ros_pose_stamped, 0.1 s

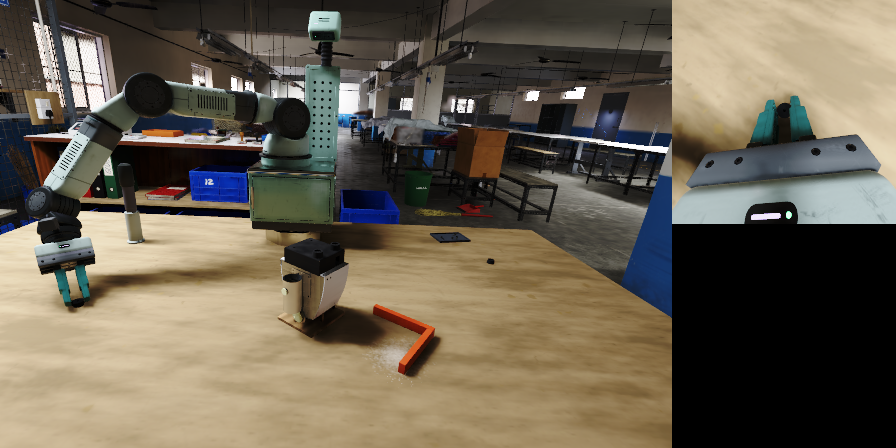R 457 -400 20, 53 46 -71, 66 -75 0, 20. Camera 1076 125 413, -95 1 -32, 0 100 4
pose: {position: {x: 0.4568, y: -0.4005, z: 0.0197}, orientation: {x: -0.866, y: -0.326, z: -0.355, w: 0.135}}
gripper: {position: 0.0201}

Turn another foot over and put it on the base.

pose: {position: {x: 0.4581, y: -0.3994, z: 0.0243}, orientation: {x: -0.878, y: -0.330, z: -0.325, w: 0.122}}
gripper: {position: 0.0156}
